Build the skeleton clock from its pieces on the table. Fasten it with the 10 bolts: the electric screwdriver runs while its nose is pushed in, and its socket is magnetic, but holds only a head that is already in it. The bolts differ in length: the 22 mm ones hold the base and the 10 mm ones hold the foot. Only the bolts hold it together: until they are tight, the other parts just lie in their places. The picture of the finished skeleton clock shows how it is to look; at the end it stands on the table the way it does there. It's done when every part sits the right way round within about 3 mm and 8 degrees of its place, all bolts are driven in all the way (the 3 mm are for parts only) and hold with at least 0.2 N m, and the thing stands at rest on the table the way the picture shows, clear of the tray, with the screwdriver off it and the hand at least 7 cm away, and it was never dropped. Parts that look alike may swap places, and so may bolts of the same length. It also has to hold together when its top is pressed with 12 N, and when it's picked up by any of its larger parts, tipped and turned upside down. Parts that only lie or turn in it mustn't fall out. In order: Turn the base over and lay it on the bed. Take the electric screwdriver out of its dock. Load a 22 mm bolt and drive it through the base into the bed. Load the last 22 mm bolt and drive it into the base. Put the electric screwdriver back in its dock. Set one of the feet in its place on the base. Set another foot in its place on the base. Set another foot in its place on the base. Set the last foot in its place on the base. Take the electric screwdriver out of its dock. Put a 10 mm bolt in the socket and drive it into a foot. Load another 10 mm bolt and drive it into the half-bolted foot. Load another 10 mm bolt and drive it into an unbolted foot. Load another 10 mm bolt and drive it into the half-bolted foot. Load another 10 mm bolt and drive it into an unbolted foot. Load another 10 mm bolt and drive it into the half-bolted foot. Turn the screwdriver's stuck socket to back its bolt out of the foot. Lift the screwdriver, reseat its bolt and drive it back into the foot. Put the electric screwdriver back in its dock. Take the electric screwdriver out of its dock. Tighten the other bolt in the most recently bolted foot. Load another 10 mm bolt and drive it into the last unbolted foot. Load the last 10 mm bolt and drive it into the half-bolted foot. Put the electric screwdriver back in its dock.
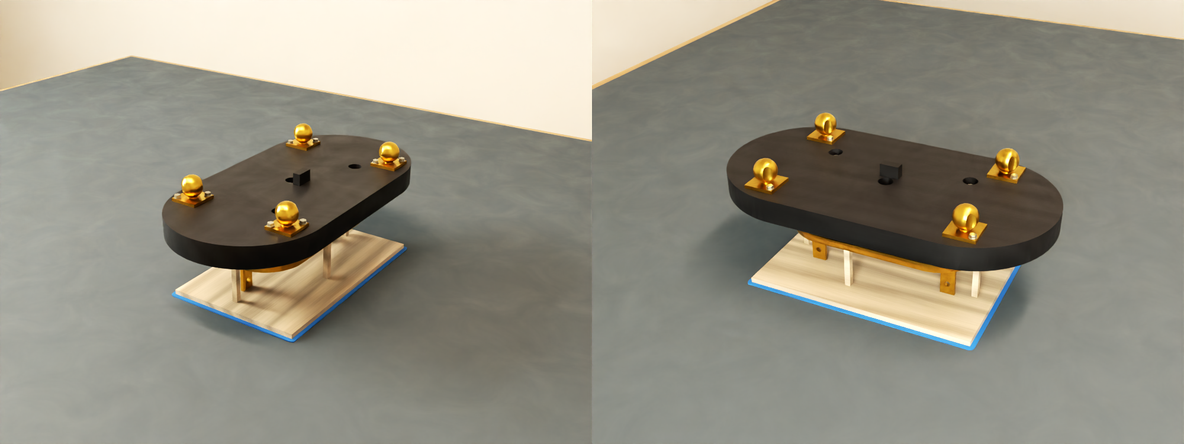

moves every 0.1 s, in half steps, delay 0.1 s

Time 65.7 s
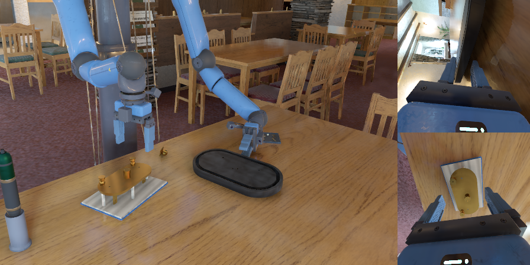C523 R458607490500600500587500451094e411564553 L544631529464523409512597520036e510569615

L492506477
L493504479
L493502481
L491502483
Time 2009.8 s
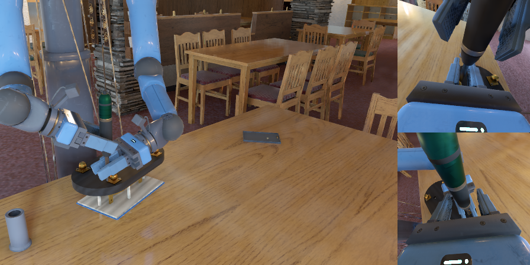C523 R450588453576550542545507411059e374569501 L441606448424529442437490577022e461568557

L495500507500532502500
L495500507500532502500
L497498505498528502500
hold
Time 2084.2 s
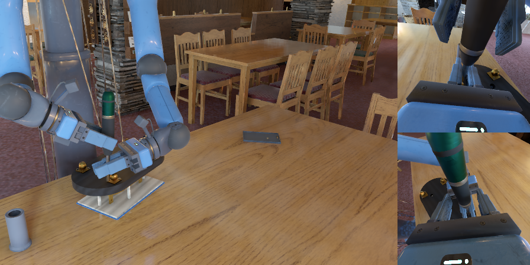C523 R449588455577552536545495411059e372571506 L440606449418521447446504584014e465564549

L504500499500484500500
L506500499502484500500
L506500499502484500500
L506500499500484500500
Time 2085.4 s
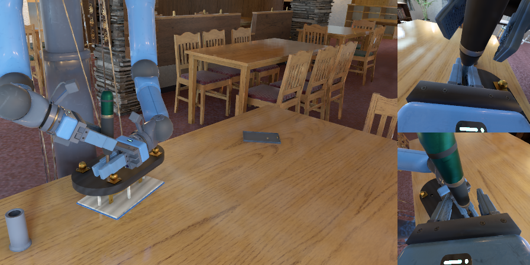C523 R449588455577552536545495411059e372571506 L442606447443521421420504559014e457571567

L507500503500484500500
L507500503500484500500
L507502503502484500500
L506502501502484500500
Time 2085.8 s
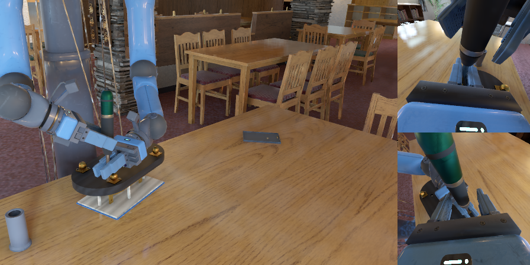C523 R449588455577552536545495411059e372571506 L443606446452521414413503549014e455572571

L507502503500486500500
L505502503500492500500
hold
hold
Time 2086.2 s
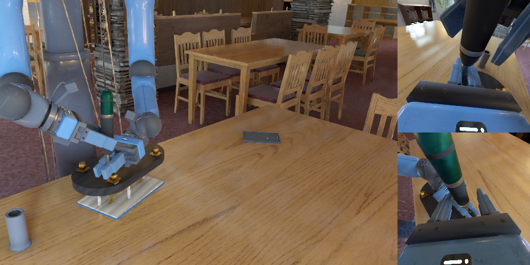C523 R449588455577552536545495411059e372571506 L444606446459520411409503542014e454573574

hold
hold
hold
hold
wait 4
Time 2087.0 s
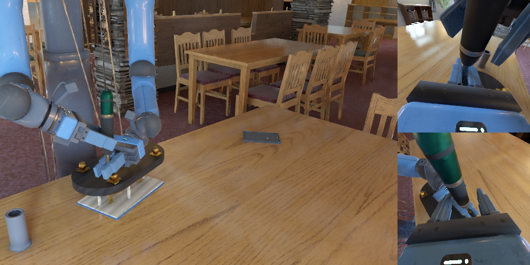C523 R449588455577552536545495411059e372571506 L444606446459521411409503542014e454573574

hold
hold
hold
hold
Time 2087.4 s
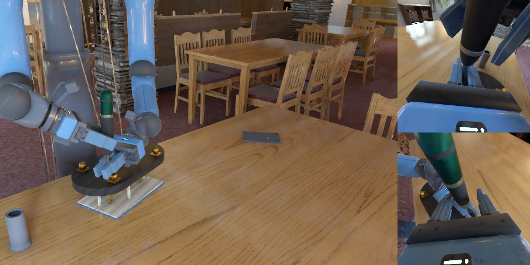C523 R449588455577552536545495411059e372571506 L444606446459521411409503542014e454573574

hold
hold
hold
L503502504502500498500
hold
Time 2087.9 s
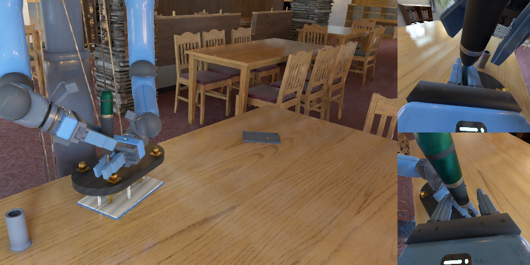C523 R449588455577552536545495411059e372571506 L444606446459520411409503542014e454573574

hold
hold
hold
hold
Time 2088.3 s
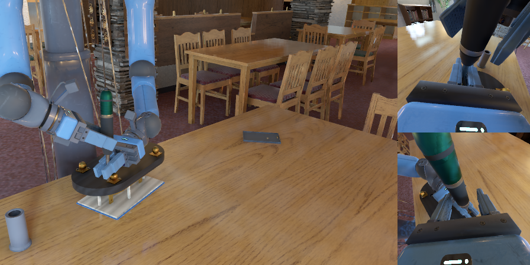C523 R449588455577552536545495411059e372571506 L444606446459520411409503542014e454573574

hold
hold
hold
hold
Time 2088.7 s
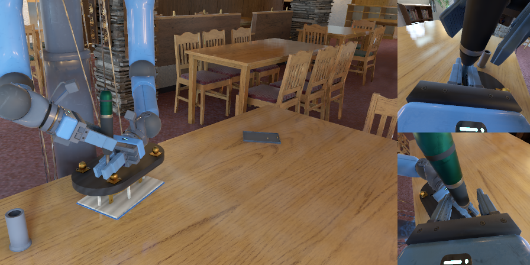C523 R449588455577552536545495411059e372571506 L444606446459521411409503542014e454573574

hold
hold
hold
hold
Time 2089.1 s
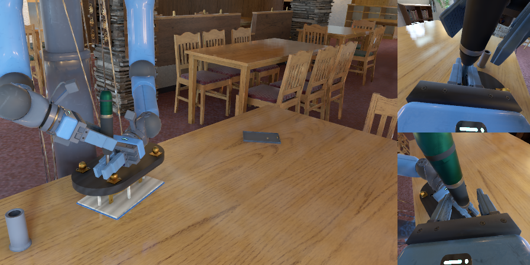C523 R449588455577552536545495411059e372571506 L444606446459521411409503542014e454573574

hold
hold
hold
hold
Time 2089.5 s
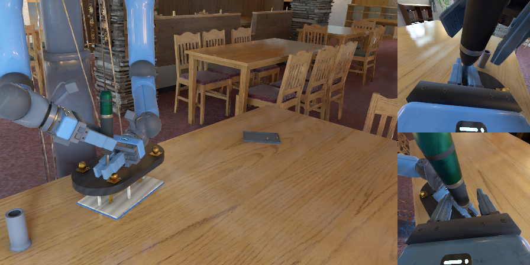C523 R449588455577552536545495411059e372571506 L444606446459521411409503542014e454573574

hold
hold
hold
hold
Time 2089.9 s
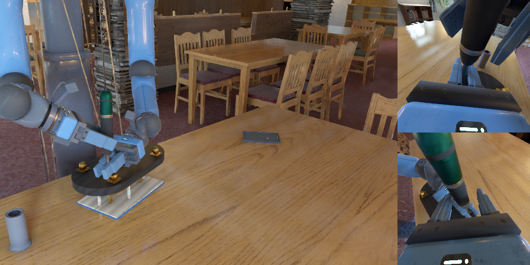C523 R449588455577552536545495411059e372571506 L444606446459521411409503542014e454573574

hold
hold
hold
hold
